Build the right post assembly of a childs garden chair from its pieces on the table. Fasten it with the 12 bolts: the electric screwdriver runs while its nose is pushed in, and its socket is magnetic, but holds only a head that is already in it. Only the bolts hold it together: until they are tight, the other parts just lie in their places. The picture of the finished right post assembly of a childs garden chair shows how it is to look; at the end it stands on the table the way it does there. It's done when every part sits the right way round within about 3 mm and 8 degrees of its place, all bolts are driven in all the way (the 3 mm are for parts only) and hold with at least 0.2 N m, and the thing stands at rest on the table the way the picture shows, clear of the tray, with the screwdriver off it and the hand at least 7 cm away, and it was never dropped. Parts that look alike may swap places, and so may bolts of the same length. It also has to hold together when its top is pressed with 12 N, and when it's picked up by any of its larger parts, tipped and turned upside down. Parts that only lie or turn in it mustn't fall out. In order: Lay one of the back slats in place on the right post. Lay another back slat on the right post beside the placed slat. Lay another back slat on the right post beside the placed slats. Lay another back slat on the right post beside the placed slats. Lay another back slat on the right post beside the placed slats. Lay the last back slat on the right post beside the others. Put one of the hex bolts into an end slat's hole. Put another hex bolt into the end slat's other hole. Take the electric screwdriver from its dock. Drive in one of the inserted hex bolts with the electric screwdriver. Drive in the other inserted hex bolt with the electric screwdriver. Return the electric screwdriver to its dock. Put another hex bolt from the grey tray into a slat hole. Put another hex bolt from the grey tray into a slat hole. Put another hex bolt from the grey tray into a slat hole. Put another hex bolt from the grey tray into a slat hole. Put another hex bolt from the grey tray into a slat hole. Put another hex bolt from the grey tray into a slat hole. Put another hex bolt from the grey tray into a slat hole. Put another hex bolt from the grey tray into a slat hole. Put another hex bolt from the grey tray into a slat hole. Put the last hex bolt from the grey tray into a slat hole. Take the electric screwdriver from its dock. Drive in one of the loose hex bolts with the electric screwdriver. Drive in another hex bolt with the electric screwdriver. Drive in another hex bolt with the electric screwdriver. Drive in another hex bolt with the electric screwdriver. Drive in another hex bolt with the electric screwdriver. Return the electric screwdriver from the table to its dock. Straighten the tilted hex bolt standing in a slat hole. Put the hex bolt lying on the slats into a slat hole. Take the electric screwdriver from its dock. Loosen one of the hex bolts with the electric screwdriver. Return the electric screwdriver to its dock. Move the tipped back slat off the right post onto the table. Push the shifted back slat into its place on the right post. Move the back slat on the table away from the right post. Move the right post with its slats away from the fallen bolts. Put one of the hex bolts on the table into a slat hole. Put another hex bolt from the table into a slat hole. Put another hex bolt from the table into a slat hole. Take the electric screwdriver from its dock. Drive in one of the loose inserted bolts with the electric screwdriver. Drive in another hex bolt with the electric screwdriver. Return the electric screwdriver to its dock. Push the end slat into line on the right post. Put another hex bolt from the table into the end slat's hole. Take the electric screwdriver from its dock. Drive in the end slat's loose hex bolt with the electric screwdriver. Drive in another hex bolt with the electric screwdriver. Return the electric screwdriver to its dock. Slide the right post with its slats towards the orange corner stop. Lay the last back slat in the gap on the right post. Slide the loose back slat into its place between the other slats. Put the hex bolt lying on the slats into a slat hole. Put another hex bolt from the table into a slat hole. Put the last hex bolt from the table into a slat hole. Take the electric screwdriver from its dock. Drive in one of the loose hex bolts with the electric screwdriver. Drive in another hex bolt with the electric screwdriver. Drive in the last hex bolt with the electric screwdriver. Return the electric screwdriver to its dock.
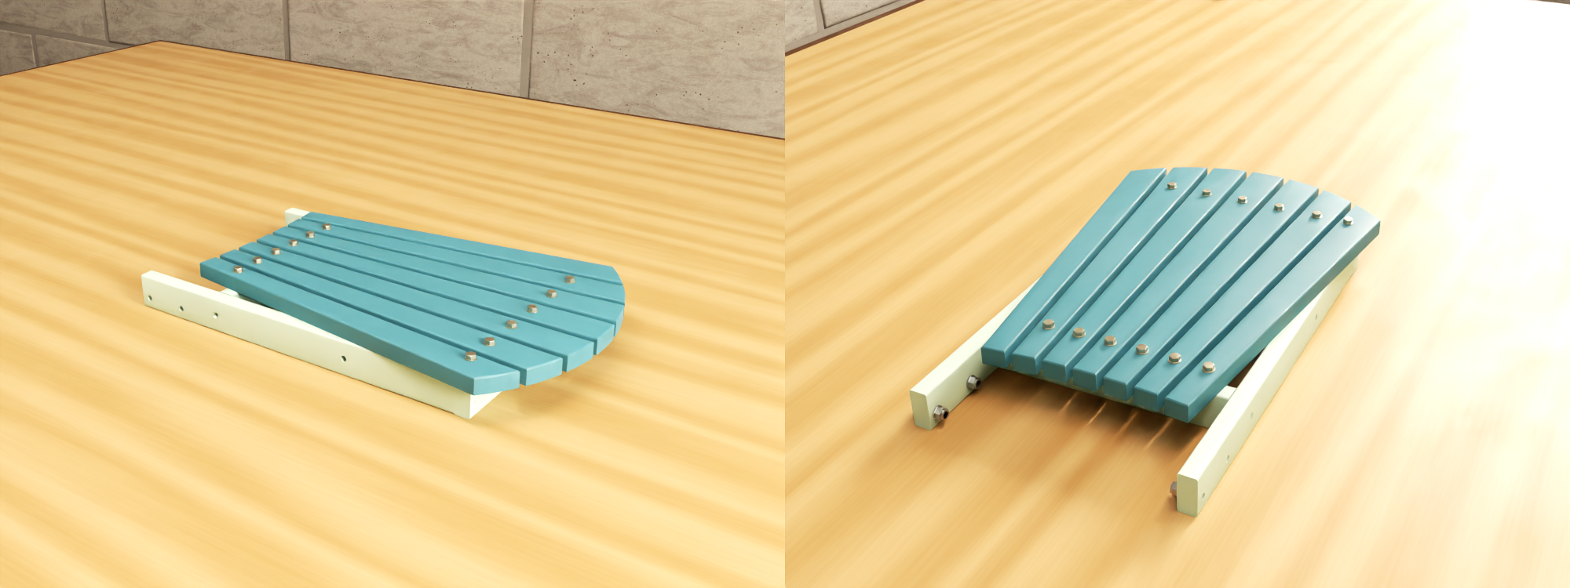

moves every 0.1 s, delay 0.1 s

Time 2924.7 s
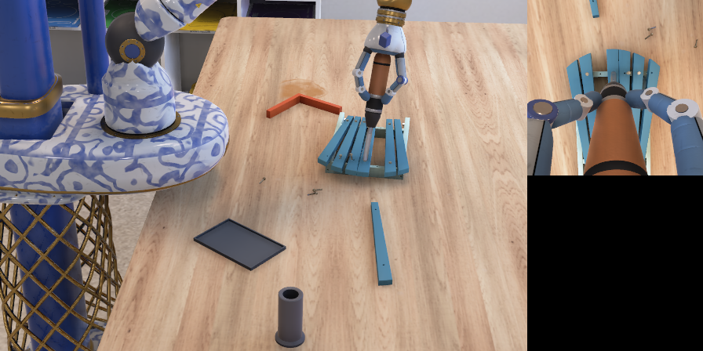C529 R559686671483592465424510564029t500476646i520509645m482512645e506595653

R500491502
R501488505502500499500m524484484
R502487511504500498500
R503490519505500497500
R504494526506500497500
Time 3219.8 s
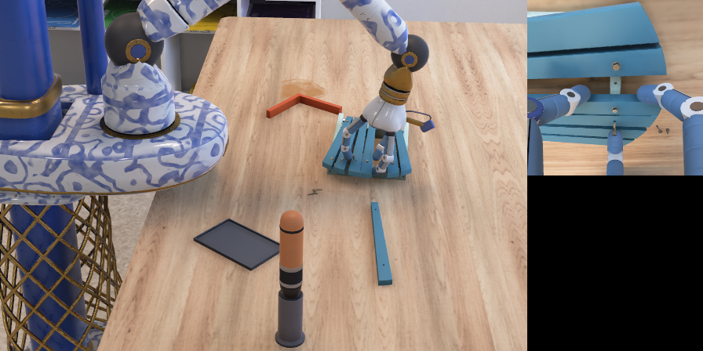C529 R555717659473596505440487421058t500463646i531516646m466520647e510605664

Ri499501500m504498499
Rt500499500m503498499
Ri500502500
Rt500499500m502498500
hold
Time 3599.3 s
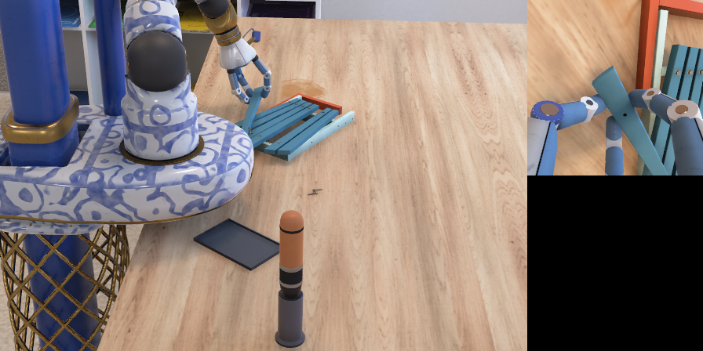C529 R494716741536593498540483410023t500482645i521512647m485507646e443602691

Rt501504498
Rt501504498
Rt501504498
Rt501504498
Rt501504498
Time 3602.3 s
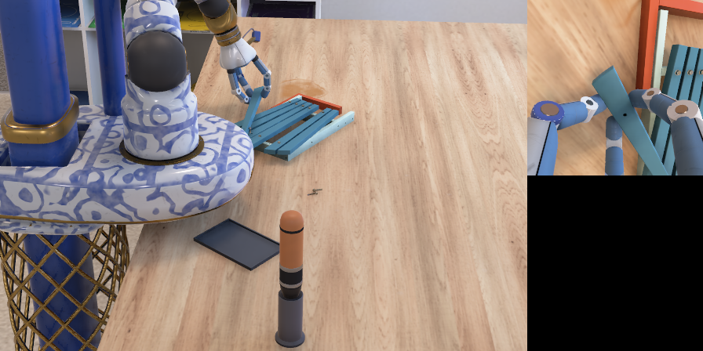C529 R494716741536593499540483410023t500483645i521512647m485507646e443602691

Rt501504498
Rt501504499
Rt501504499
Rt501504498
Rt501504498
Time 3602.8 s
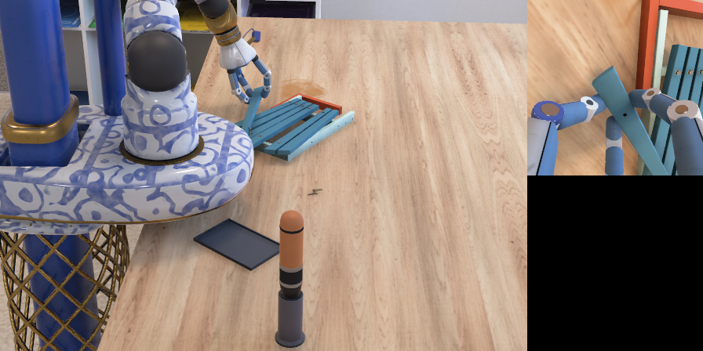C529 R494716741536593499540483410023t500483645i521512647m485507646e443602691

Rt501504498
Rt501504498
Rt501504498
Rt501504498
Rt501504499
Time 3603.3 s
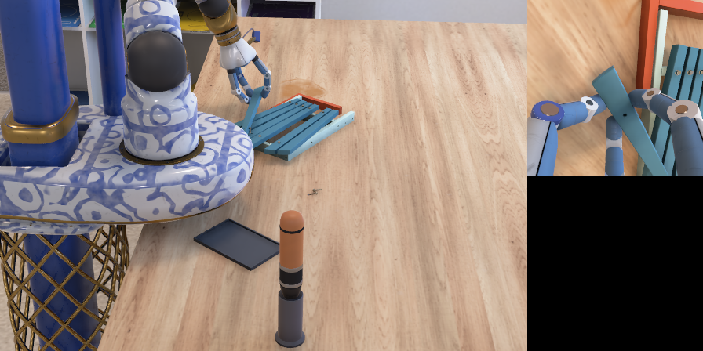C529 R494716741536593499540483410023t500483645i521512647m485507646e443602691

Rt501504499
Rt501504498
Rt501504498
Rt501504498
Rt501504498
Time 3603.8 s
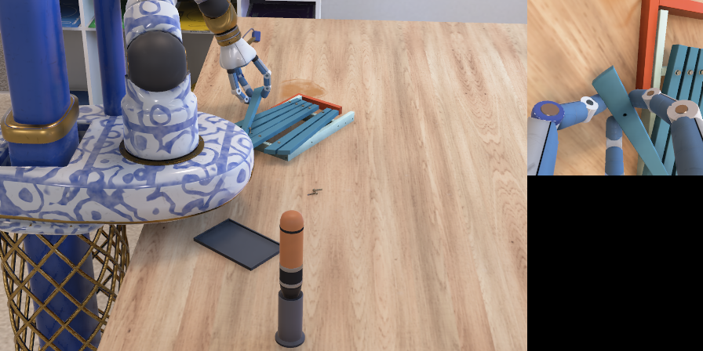C529 R494716741536593499540483410023t500483645i521512647m485507646e443602691

Rt501504498
Rt501504498
Rt501504498
Rt501504499
Rt501504499
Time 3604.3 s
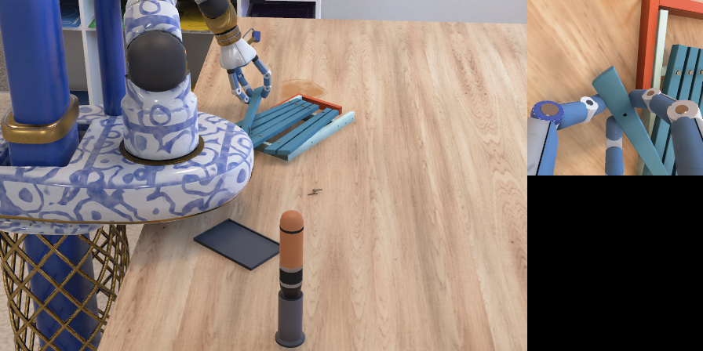C529 R494716741536593498540483410023t500483645i521512647m485507646e443602691

Rt501504498
Rt501504498
Rt501504498
Rt501504498
Rt501504498
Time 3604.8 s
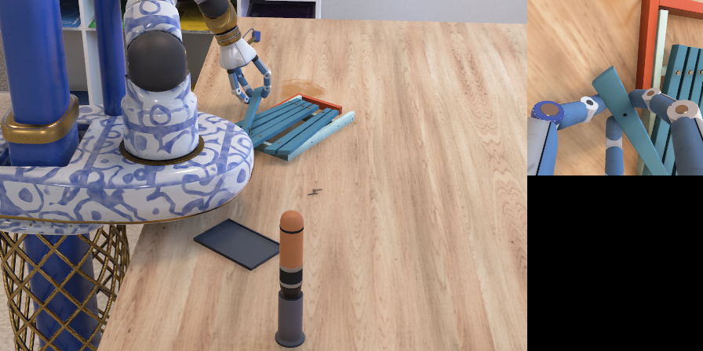C529 R494716741536593499540483410023t500483645i521512647m485507646e443602691

Rt501504498
Rt501504499
Rt501504499
Rt501504498
Rt501504498
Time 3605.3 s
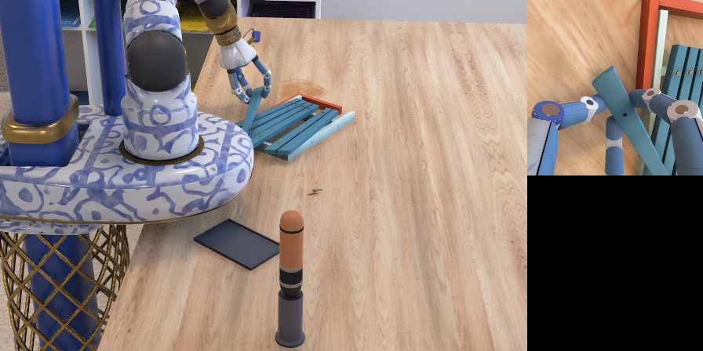C529 R494716741536593499540483410023t500483645i521512647m485507646e443602691

Rt501504498
Rt501504498
Rt501504498
Rt501504498
Rt501504499
Rt501504499
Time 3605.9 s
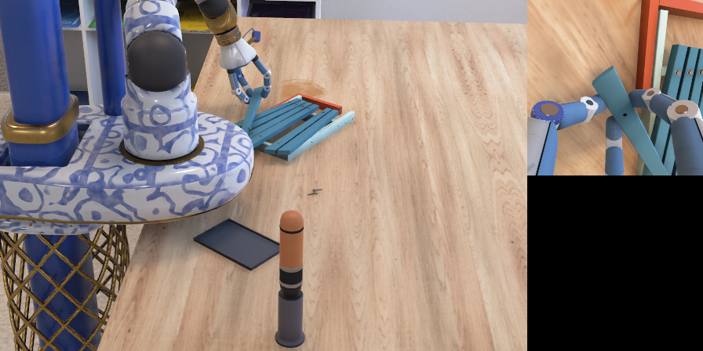C529 R494716741536593499540483410023t500483645i521512647m485507646e443602691

Rt501504498
Rt501504498
Rt501504498
Rt501504498
Rt501504498
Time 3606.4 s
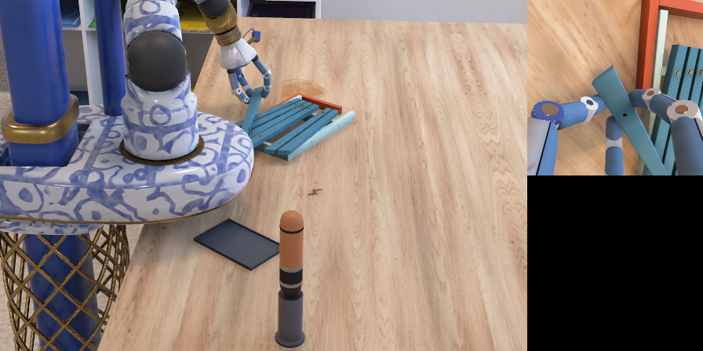C529 R494716741536593499540483410023t500483645i521512647m485507646e443602691

Rt501504498
Rt501504499
R499499499500499500500t501504499
R498499500500498500500t501504498
R498499500t501504498
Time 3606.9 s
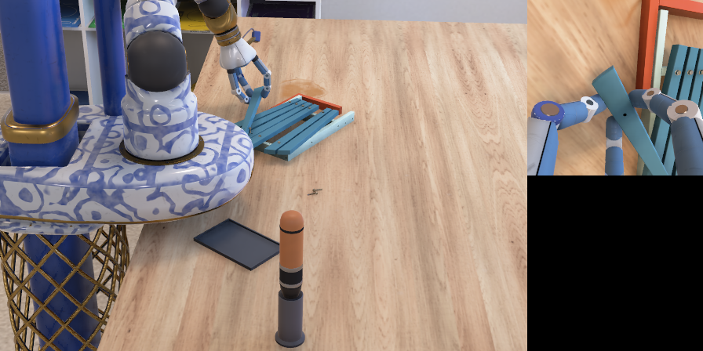C529 R494716741536593499540483410023t500483645i521512647m485507646e443601691

R498500500500499500500t501504498
R498500500500499500500t501504498
R498500500t501504498
R498500499500499500500t501504498
R498500499500498500500t501504499
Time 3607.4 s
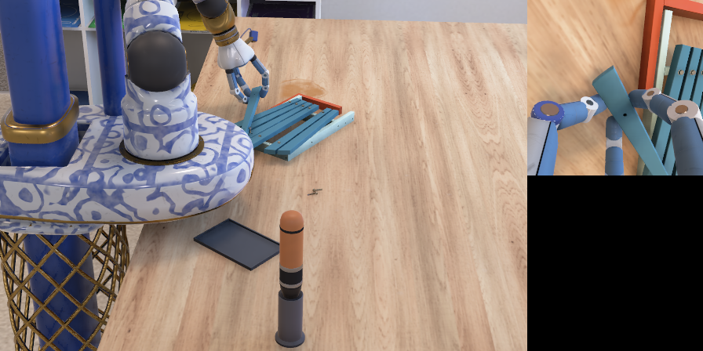C529 R493716741536593500542483411023t500483645i521512647m485507646e442601690

R498499500t501504499
R498499500t501505499
R498499500500499500500t501505498
R500499500t501504498
Rt501504498
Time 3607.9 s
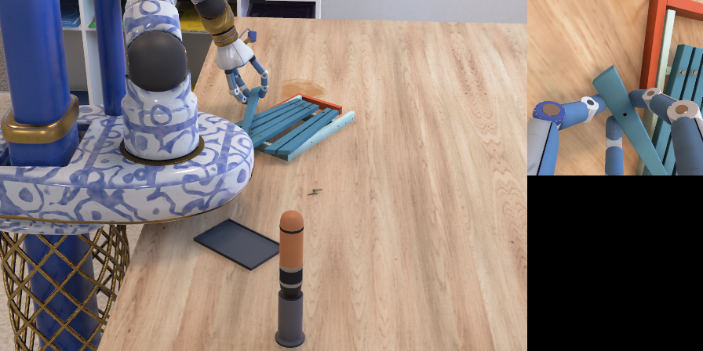C529 R492716741536593500544483412023t500483645i521512647m485507646e442601690

Rt501504498
Rt501504498i481489490m511502497
Rt501504498
Rt501504498
Rt501504498
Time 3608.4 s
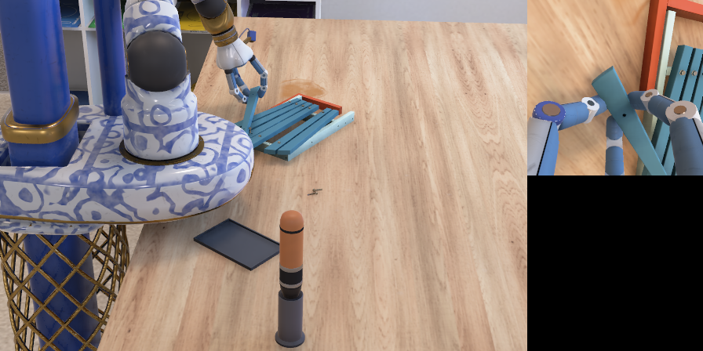C529 R492716741536593500544483412020t500484645i519511647m486507646e442601690

Rt501504498
Rt501504498
Rt501504498
Rt501504498
Rt501504498
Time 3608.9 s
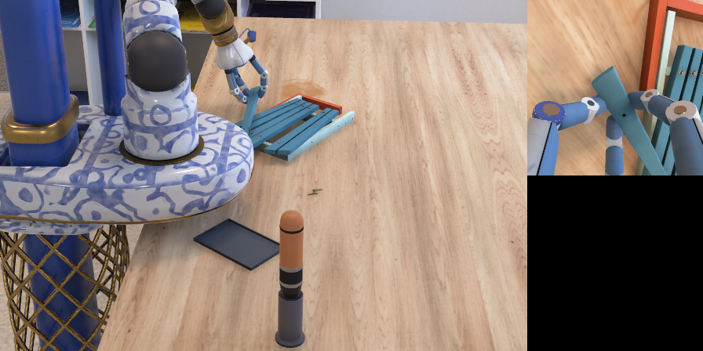C529 R492716741536593500544483412020t500484645i519511647m486507646e442601690

Rt501504498
Rt501504498
R500500500501499500500t501504498
Rt501504498
Rt501504498
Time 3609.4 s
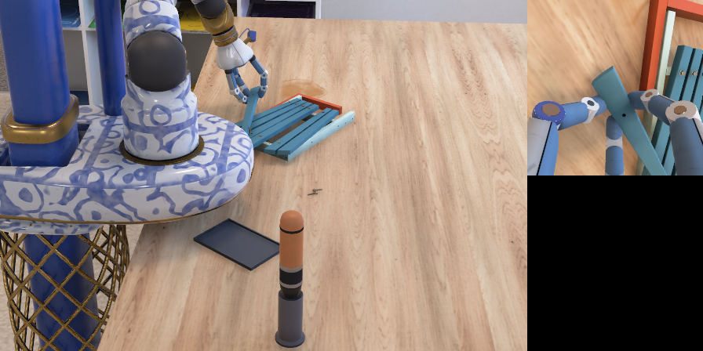C529 R492716741536593501545484412020t500484645i519511647m486507646e442601690

Rt501504498i482489490
Rt501504498
Rt501504498
Rt501504498
Rt501504498
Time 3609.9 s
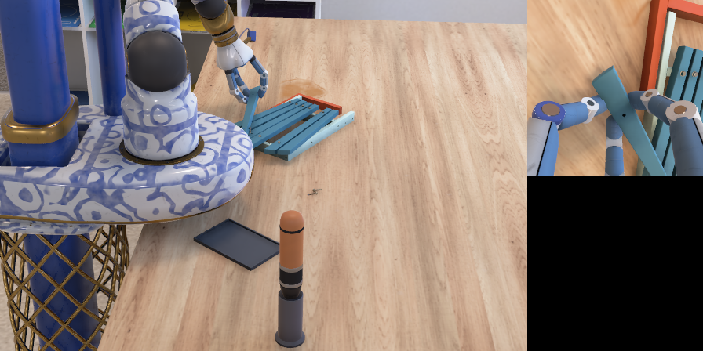C529 R492716741536593501545484412020t500484645i519511647m486507646e442601690

Rt501504498
Rt501504498
Rt501504498
Rt501504499
Rt501504499
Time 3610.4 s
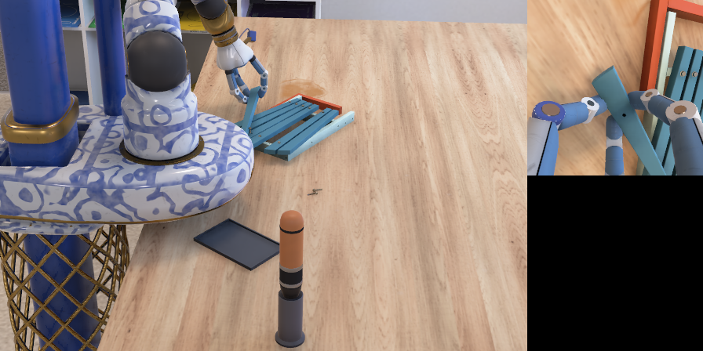C529 R492716741536593501545484412020t500484645i519511647m486507646e442601690

Rt501504498
Rt501504498
Rt501504498
Rt501504498
Rt501504498
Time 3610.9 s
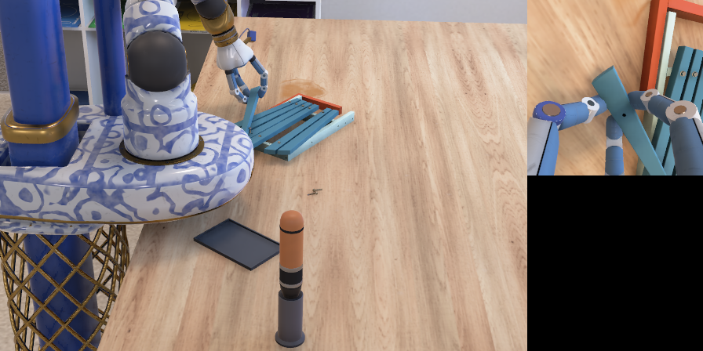C529 R492716741536593501545484412020t500484645i519511647m486507646e442601690

Rt501504498
Rt501504498
Rt501504498
Rt501504498
Rt501504498
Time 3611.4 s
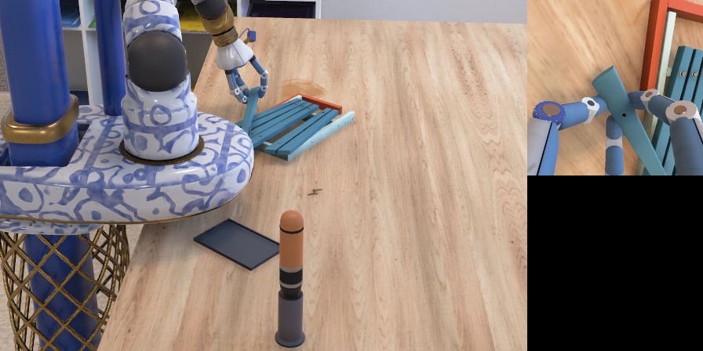C529 R492716741536593501545484412020t500484645i519511647m486507646e442601690

Rt501504498
Rt501504498
Rt501504498
Rt501504498
Rt501504499
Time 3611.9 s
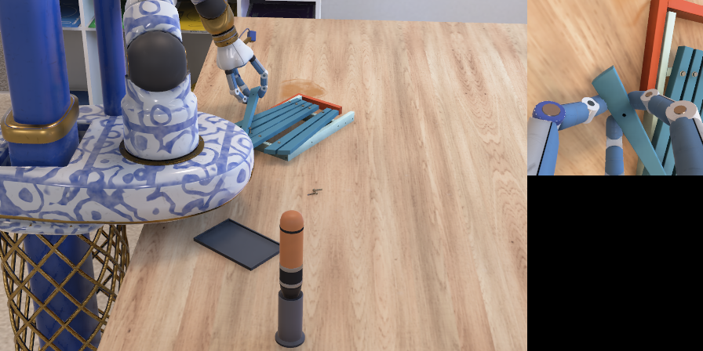C529 R492716741536593501545484412019t500484645i519511647m486507646e442601690

Rt501504499
Rt501504498
Rt501504498
Rt501504498
Rt501504498
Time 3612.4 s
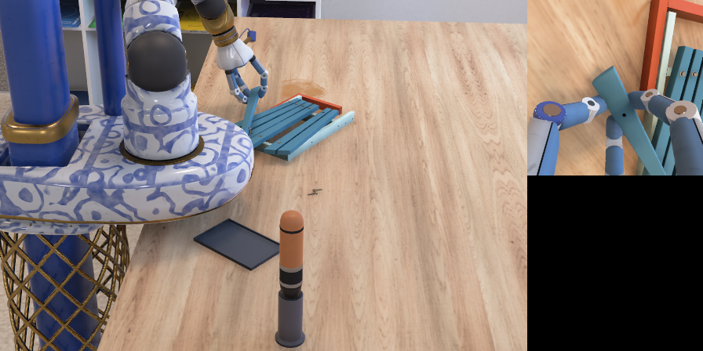C529 R492716741536593501545484412019t500484645i519511647m486507646e442601690

Rt501504498
Rt501504498
Rt501504498
Rt501504498
Rt501504498
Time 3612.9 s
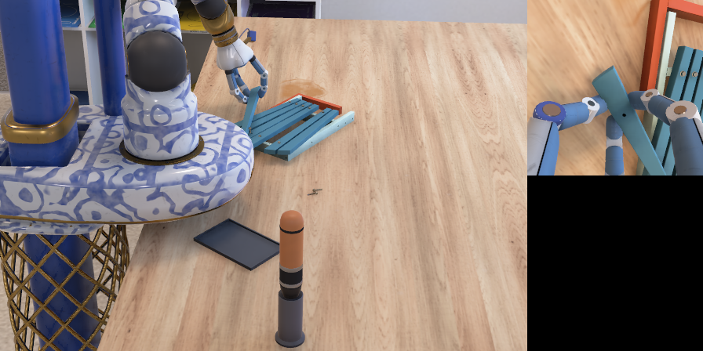C529 R492716741536593501545484412019t500484645i519511647m486507646e442601690

Rt501504498
Rt501504498
Rt501504498i482488490
Rt501504498
Rt501504498
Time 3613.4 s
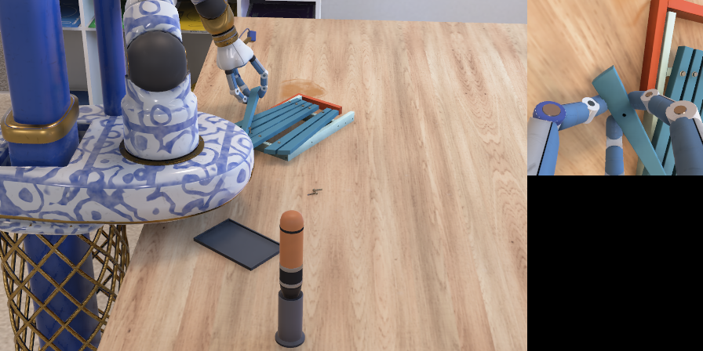C529 R492716741536593501545484412019t500484645i519511647m486507646e442601690

Rt501504499
Rt501504499
Rt501504498
Rt501504498
Rt501504498
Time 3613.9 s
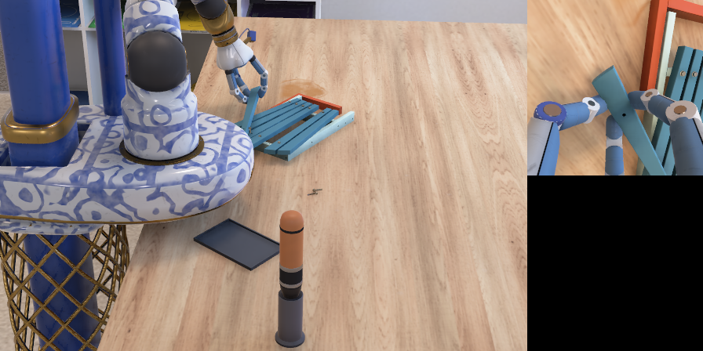C529 R492716741536593501545484412019t500484645i519511647m486507646e442601690

Rt501504498
Rt501504498
Rt501504498
Rt501504498
Rt501504498
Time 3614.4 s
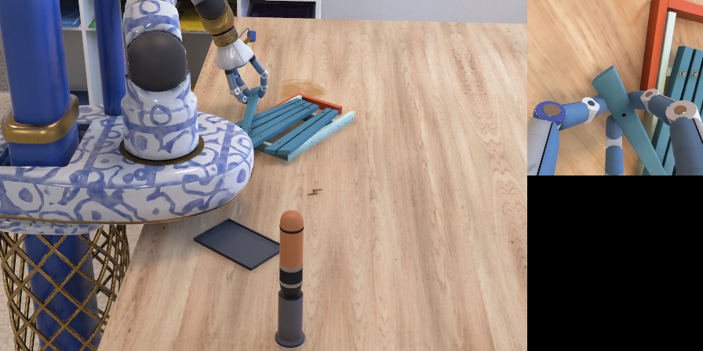C529 R492716741536593501545484412019t500484645i519511647m486507646e442601690

Rt501504498
Rt501504498
Rt501504498
Rt501504498
Rt501504498
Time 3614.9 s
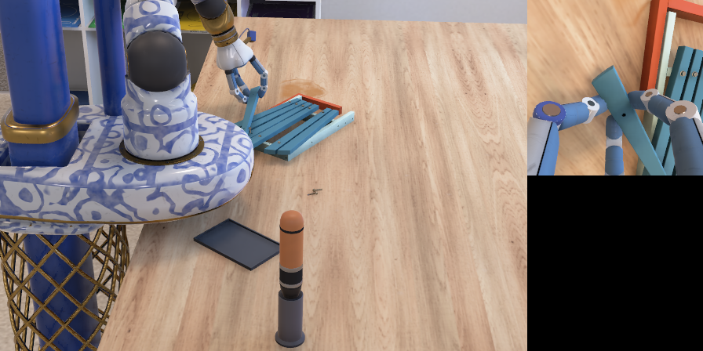C529 R492716741536593501545484412019t500484645i519511647m486506646e442601690

Rt501504498
Rt501504498
Rt501504498
Rt501504499
Rt501504499
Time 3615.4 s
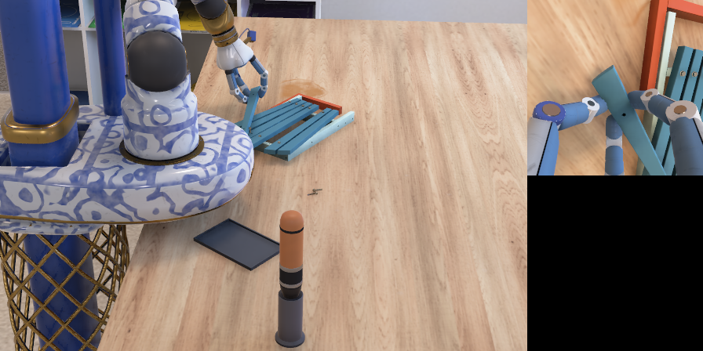C529 R492716741536593501545484412019t500484645i520511647m487506646e442601690

Rt501504498
Rt501504498
Rt501504498
Rt501504498
Rt501504498
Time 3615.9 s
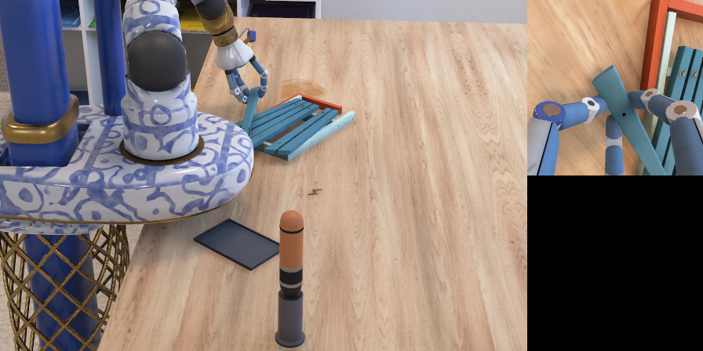C529 R492716741536593501545484412019t500484645i520511647m487506646e442601690

Rt501504498
Rt501504498
Rt501504498
Rt501504498
Rt501504498i481489490
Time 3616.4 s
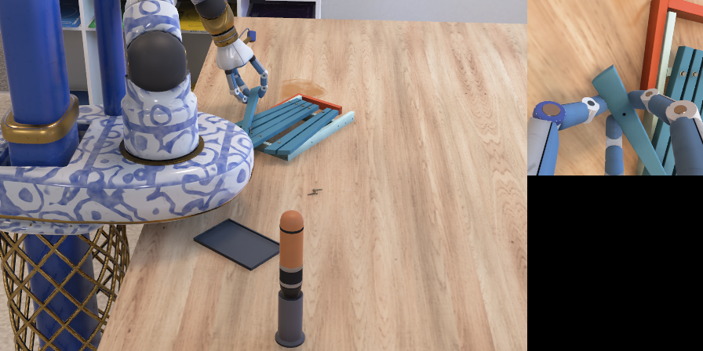C529 R492716741536593501545484412019t500484645i520511647m487506646e442601690

Rt501504498
Rt501504498
Rt501504499
Rt501504499
Rt501504499
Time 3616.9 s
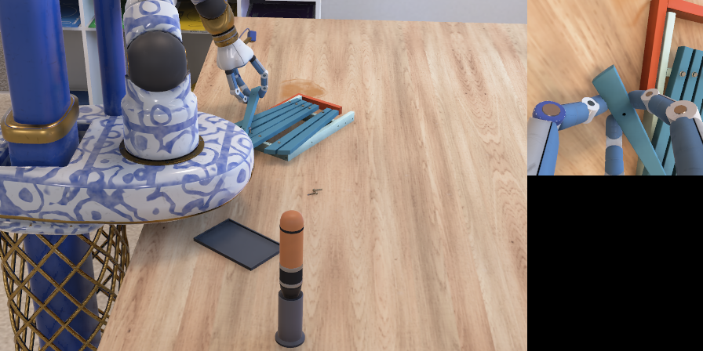C529 R492716741536593501545484412019t500484645i520511647m487506646e442601690

Rt501504498
Rt501504498
Rt501504498
Rt501504498
Rt501504498
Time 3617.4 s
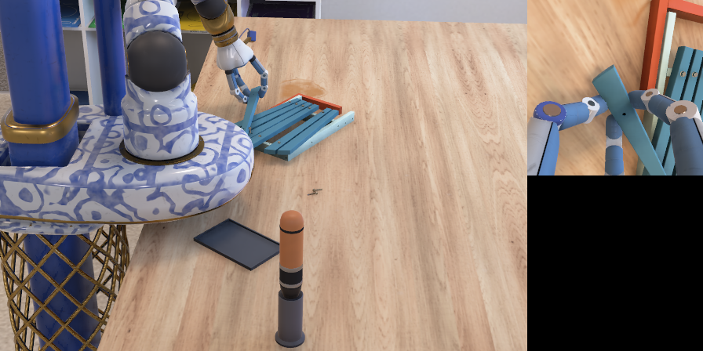C529 R492716741536593501545484412019t500484645i520511647m487506646e442601690

Rt501504498
Rt501504498
Rt501504498
Rt501504498
Rt501504498
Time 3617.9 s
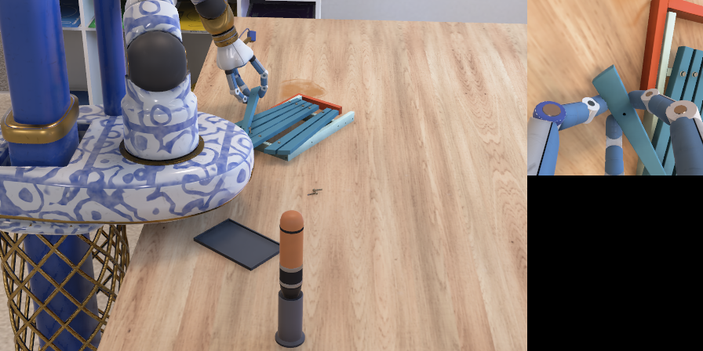C529 R492716741536593501545484412019t500484645i520511647m487506646e442601690

Rt501504498
Rt501504498
Rt501504498
Rt501504498
Rt501504499
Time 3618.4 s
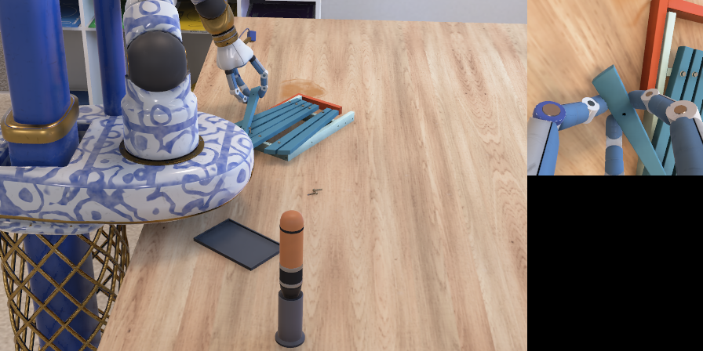C529 R492716741536593501545484412019t500484645i520511647m487506646e442601690

Rt501504499
Rt501504498
Rt501504498
Rt501504498
Rt501504498
